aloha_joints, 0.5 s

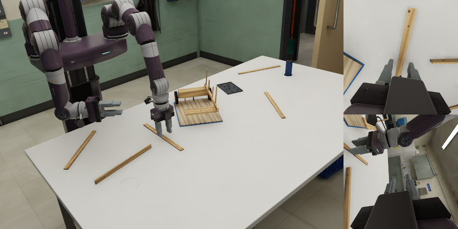R joints 10 49 69 63 -58 -91 -91, 480 -69 220, 66 75 0, 0 0 100, 28. L joints -8 74 18 66 0 22 7, 502 124 36, 0 0 -100, -3 -100 0, 42. Torso joints 828. Base. Camera 1563 -580 794, -72 51 -47, 61 79 -8
[-0.147, 1.283, 0.313, 1.156, -0.004, 0.389, 0.116, 0.44, 0.177, 0.852, 1.198, 1.103, -1.020, -1.581, -1.584, 0.30, 0.828, 0.000, 0.000, 0.000]

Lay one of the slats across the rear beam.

[-0.147, 1.294, 0.314, 1.148, -0.003, 0.382, 0.115, 0.44, 0.177, 0.853, 1.197, 1.102, -1.020, -1.581, -1.583, 0.30, 0.828, 0.000, 0.000, 0.000]
